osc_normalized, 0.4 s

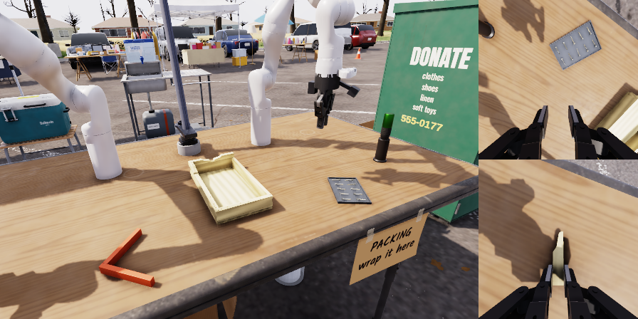R 505 -598 30, 31 14 -94, 41 -91 0, 15. L 428 360 202, -1 -1 -100, 52 -85 0, 31. Camera 1073 -218 460, -83 35 -43, 41 91 -4

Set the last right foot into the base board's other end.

[-0.007, 0.048, 0.132, 0.009, 0.007, -0.006, 1.00, 0.029, -0.243, 0.060, -0.161, 0.036, -0.095, 0.26]
